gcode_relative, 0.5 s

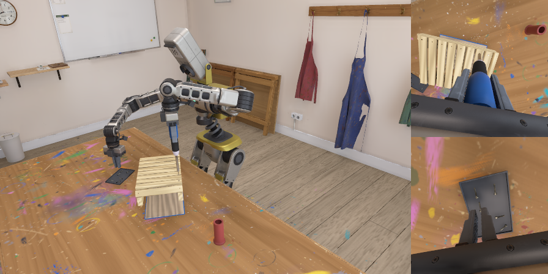R 503 -206 59, 0 0 -100, -52 86 0, 8. L 417 289 363, 0 0 -100, 53 85 0, 36. Base. Camera 992 1244 868, -55 -72 -42, -77 63 -6

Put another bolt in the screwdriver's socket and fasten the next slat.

T1 G91 G1 X0.0 Y0.0 Z0.0 A0.0 B0.0 C0.0 S9.2
T2 G91 G1 X0.5 Y0.1 Z-6.9 A0.0 B0.0 C0.0 S26.2
